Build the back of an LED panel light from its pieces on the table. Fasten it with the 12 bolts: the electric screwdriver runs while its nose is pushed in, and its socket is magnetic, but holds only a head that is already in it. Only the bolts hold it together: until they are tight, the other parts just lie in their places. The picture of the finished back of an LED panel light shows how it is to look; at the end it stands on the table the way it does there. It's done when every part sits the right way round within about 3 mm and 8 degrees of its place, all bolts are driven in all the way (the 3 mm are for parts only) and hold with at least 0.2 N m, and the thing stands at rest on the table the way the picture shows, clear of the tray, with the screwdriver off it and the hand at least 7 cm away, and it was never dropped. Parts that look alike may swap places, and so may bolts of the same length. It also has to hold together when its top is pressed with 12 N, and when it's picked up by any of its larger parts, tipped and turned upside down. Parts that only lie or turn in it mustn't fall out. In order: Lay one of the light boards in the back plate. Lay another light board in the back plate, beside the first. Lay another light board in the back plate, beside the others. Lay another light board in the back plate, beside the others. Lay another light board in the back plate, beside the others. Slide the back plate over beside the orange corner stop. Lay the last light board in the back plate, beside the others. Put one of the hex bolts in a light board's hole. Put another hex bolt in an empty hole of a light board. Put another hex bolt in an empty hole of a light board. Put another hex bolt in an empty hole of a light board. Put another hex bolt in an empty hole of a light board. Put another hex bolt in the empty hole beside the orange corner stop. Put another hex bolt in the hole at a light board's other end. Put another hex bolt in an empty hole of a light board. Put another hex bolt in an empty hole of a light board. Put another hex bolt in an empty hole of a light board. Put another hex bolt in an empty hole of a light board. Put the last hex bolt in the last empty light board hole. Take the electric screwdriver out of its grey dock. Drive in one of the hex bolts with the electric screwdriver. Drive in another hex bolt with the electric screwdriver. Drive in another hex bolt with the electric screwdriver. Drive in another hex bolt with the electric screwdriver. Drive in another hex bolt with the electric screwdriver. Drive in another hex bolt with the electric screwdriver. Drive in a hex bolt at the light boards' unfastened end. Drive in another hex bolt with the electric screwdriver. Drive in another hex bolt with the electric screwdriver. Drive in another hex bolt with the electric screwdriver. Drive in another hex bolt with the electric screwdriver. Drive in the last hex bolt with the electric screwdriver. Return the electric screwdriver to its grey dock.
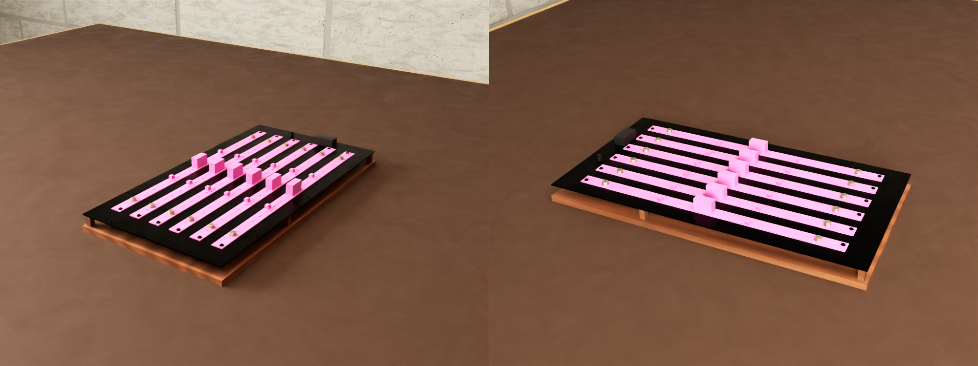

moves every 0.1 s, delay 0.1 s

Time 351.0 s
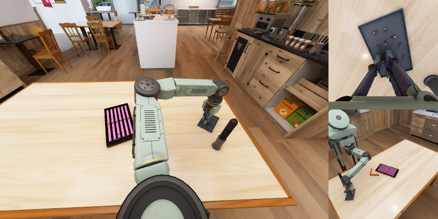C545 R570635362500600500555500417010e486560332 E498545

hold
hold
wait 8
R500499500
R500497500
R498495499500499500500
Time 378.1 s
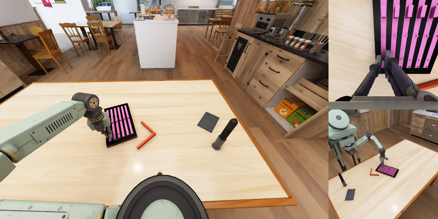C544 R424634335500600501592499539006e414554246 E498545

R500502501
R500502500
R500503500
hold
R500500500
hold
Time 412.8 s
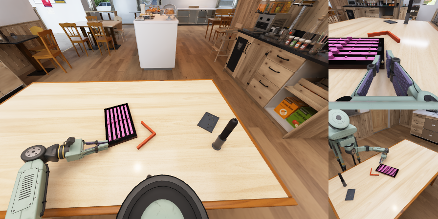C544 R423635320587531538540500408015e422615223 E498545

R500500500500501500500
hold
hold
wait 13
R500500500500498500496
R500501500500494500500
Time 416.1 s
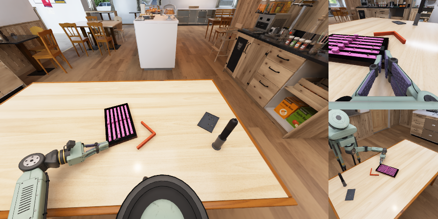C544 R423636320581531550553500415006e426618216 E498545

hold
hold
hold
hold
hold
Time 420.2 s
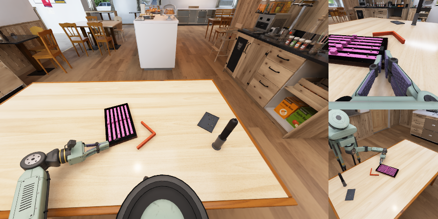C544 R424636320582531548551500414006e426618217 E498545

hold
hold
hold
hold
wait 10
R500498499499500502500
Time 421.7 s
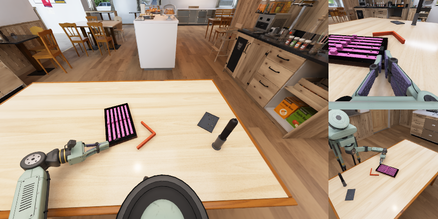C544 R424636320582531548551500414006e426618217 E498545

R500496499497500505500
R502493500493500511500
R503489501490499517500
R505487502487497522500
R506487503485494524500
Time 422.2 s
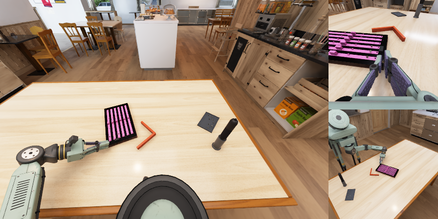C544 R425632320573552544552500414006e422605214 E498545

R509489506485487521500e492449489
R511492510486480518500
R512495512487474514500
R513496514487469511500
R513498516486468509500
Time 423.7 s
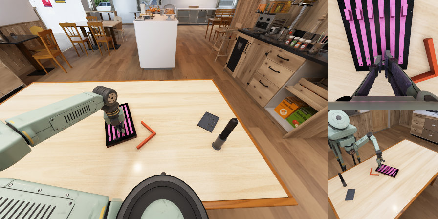C544 R441631342498600501593502537006e416549258 E498545

hold
hold
hold
hold
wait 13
R500502500
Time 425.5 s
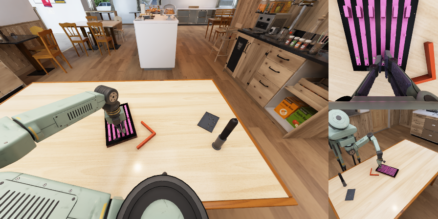C544 R441631342498600500592502539006e416550258 E498545

R500504501500500499500
R500504501
R499504500499500499500
hold
R499501500
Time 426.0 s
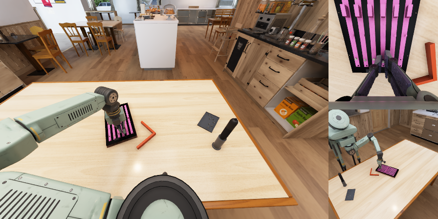C544 R441633342500600499592500539006e416551259 E498545

hold
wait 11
R500501500501500501500
hold
R500500500
hold
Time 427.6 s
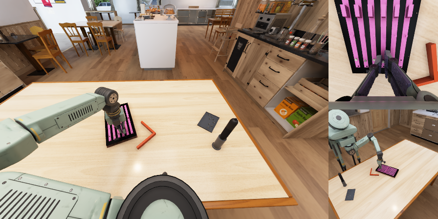C544 R441633342499600500592501539006e416551258 E498545

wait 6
R500500500500500501500
hold
R500501500500500500500
R500502500500500499500
R500502500
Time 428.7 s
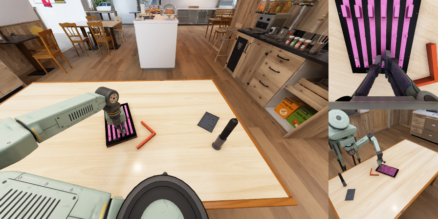C544 R441634342498600500592501539006e416551259 E498545

hold
R500501500
R500502500
R500502500
R500502500
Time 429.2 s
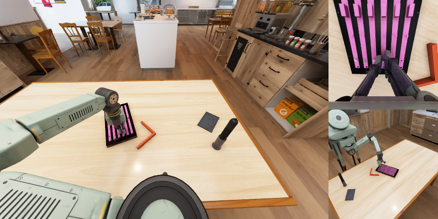C544 R441635342499600500592501539006e416551259 E498545

R500500500
hold
hold
hold
hold
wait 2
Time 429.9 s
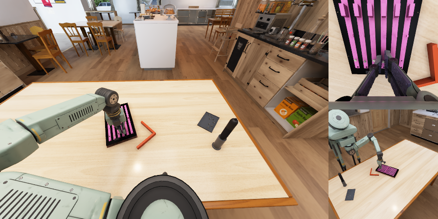C544 R441634342499600500592501539006e416551259 E498545

hold
hold
R500501500
R500502500
R500503500
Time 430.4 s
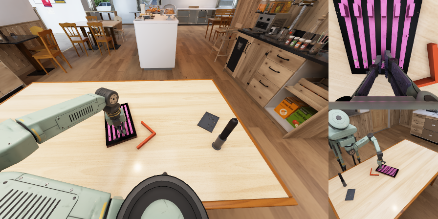C544 R441634342499600500592501539006e416551259 E498545

hold
R500500500
hold
hold
hold
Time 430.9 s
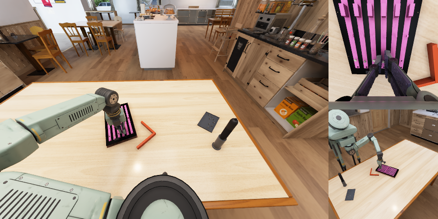C544 R441634342499600500592501539006e416551258 E498545

hold
hold
hold
hold
hold
hold
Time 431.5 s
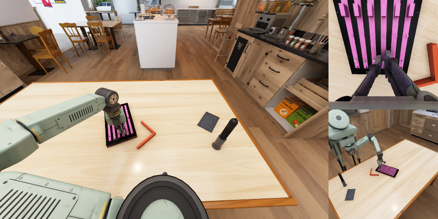C544 R441634342499600500592501539006e416551259 E498545

R500498500
hold
R500498500
hold
R500500500
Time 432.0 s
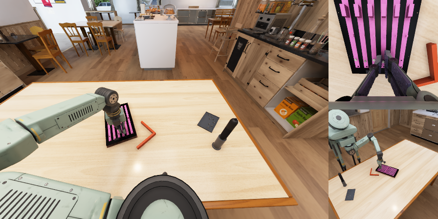C544 R441634342499600500592501539006e416551258 E498545

hold
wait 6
R500500500500500499500
R501500499500500498500
hold
hold
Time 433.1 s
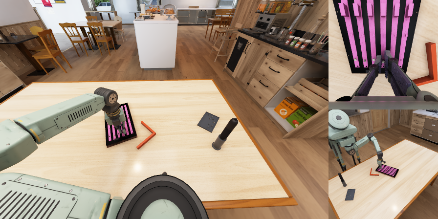C544 R441634342501600500592499539006e415551258 E498545

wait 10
R499500500501500501500
hold
R499501500
R500502500
R501503500
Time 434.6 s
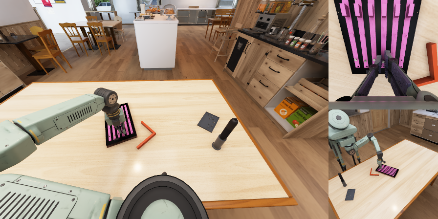C544 R440634342500600501592500539006e415551258 E498545

R501503500
R500500500
hold
hold
hold
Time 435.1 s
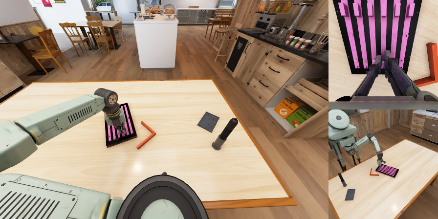C544 R441634342500600501592500539006e415552258 E498545

hold
hold
hold
hold
hold
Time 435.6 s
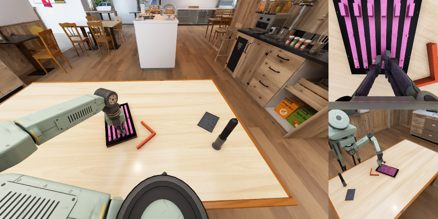C544 R441634342500600501592500539006e415552258 E498545

R501500499
R500501499
hold
R500500500
hold
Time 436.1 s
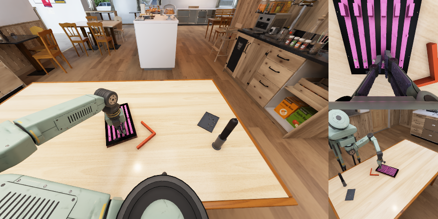C544 R441634342500600501592500539006e415552257 E498545

hold
hold
hold
hold
hold
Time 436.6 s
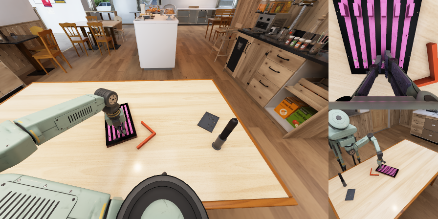C544 R441634342500600501592500539006e415552258 E498545

hold
hold
R500499499
R500498500
R500498500
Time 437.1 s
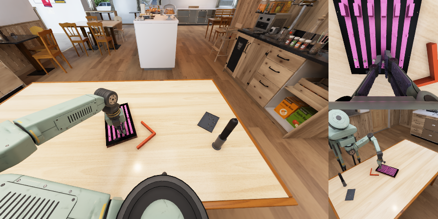C544 R441634342500600501592500539006e415551257 E498545

hold
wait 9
R499500500500500499500
hold
hold
hold
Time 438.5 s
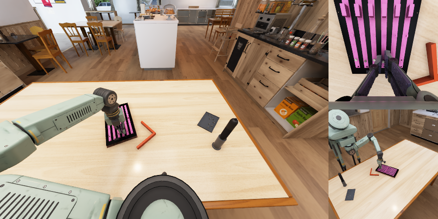C544 R440634342501600501592499539006e415552257 E498545

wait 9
R499501500
R499502500
R500503500
R500500500
hold
hold
hold
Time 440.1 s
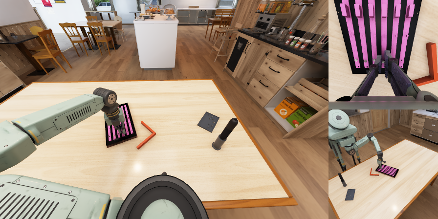C544 R440634342501600501592499539006e415552257 E498545

hold
hold
hold
hold
hold
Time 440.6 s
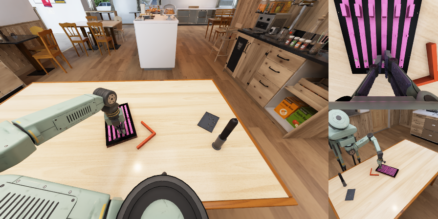C544 R440634342501600501592499539006e415552257 E498545

hold
R500501500
R500502500
R500503500
R500500500
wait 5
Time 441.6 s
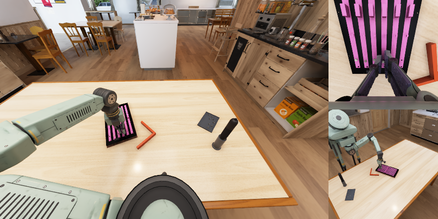C544 R440634342501600501592499539006e415552257 E498545

hold
hold
hold
R500499500
hold
R500499500
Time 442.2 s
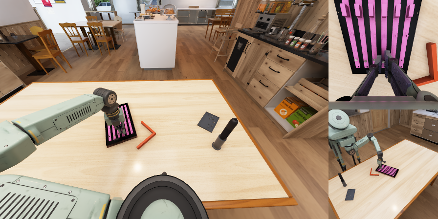C544 R440634342501600501592499539006e415552257 E498545

hold
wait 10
R501500500
R501500500501500501500
R501500500
R501499500501500501500
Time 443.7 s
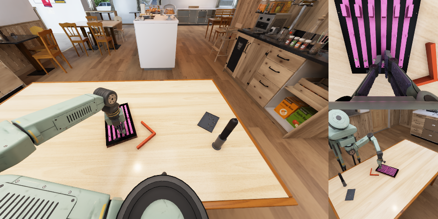C544 R441634342500600502592500539006e415551257 E498545

hold
hold
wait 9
R500501500
hold
R500502500
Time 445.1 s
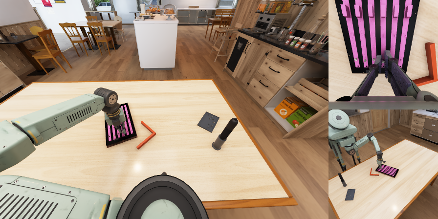C544 R441634342499600503592500539006e415551257 E498545

R500502500
R500502500
R501502500
R501502500
R500500500
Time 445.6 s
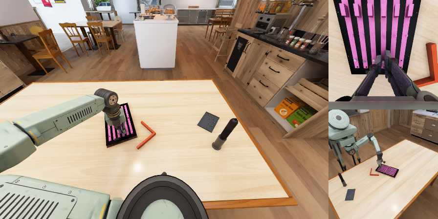C544 R441634342499600502592500539006e415551257 E498545

hold
hold
hold
hold
hold
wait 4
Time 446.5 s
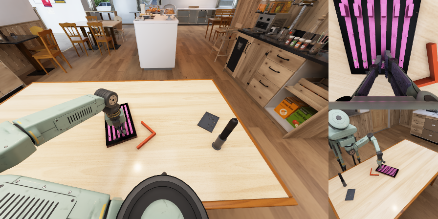C544 R441634342499600503592500539006e415551257 E498545

R500501499
R500502499
R500500500
hold
hold
hold
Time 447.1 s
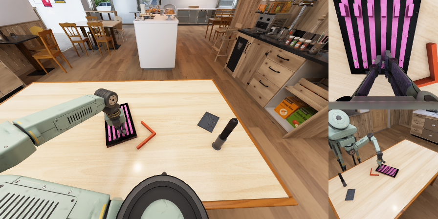C544 R441634342499600503592500539006e415551257 E498545

hold
hold
hold
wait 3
R500498500
R500497500
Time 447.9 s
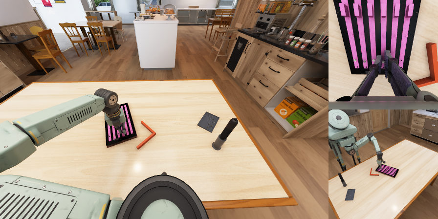C544 R441634342499600503592500539006e415551257 E498545

hold
hold
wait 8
R500500500499500499500
hold
R500500501499500499500
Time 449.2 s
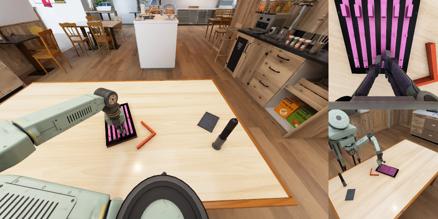C544 R441634342500600502592499539006e415551257 E498545

hold
R500500500
hold
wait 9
R499500499499500500500
hold
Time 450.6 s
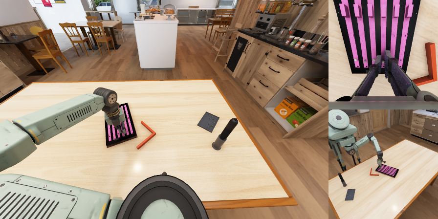C544 R441634342501600501592499539006e415551258 E498545

hold
R500501500
R500502500
R500503500
R500503500
R500500500
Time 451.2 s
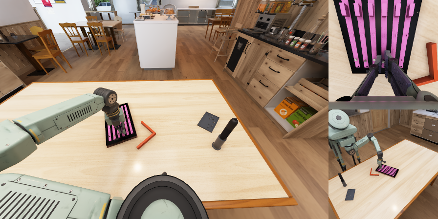C544 R440634342500600500592499539006e415551258 E498545

hold
hold
hold
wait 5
R500499500
hold
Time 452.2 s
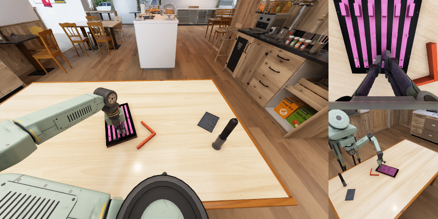C544 R441634342500600500592499539006e415551258 E498545

R500499500
hold
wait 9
R500500501499500501500
R500500501499500502500
hold
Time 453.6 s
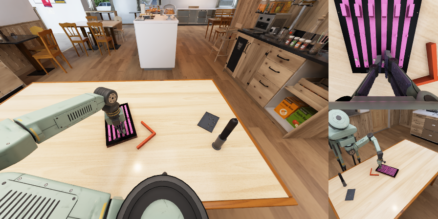C544 R440634342499600499592501539006e416551259 E498545

hold
R500500500
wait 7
R500501500
hold
R500501500
R500501500
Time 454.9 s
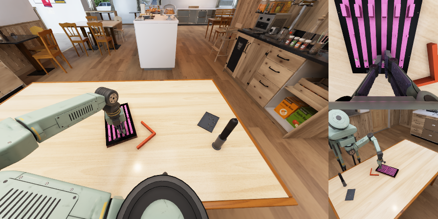C544 R440634342499600499592501539006e416551259 E498545

R500502500
R500503500
R500500500
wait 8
R500499500
R500498500
hold
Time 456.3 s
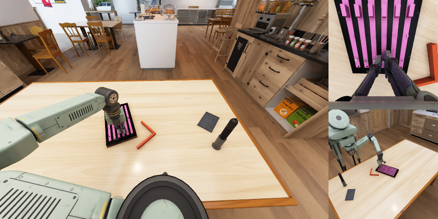C544 R440634342499600499592501539006e416551259 E498545

hold
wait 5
R500499500
R500498500
R501497499
R501497499
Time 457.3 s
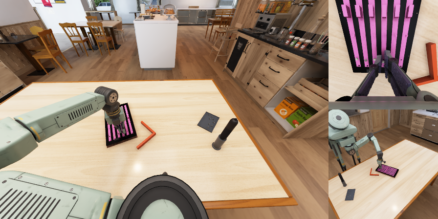C544 R441633342499600499592501539006e416550259 E498545

R501497499
R501497499
hold
hold
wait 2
R500500500501500501500
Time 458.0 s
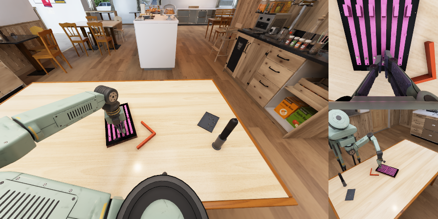C544 R441631341499600499592501539006e416549258 E498545

hold
R500500500500500500500
hold
hold
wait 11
R500502501
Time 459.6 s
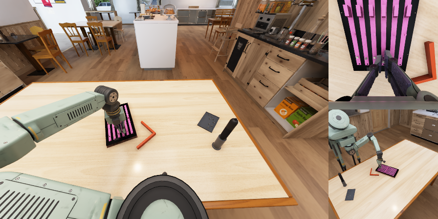C544 R441632342498600500592502539006e416549258 E498545

R500503501
R500503501
R500502501500500501500
R499502501
hold
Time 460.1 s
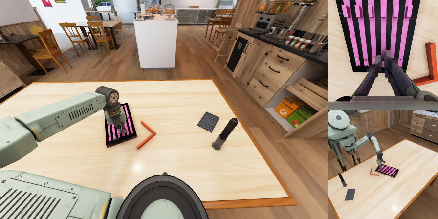C544 R441633342497600500592503539006e416550259 E498545

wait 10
R500501500
R500502500
R500502500
R500502500
R500502500
